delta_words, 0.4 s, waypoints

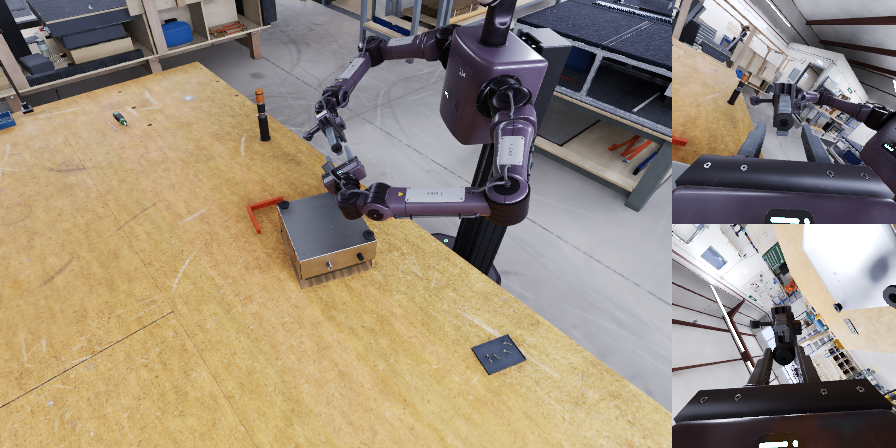R 1 694 1036, 15 0 -99, 50 86 8, 32. L 8 692 987, -16 0 99, 85 -50 13, 50. Base. Camera 1748, 0 70 71, 100 0 0

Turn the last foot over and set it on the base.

R right 0 close 5 L left 5 up 1 away 34 B500500500
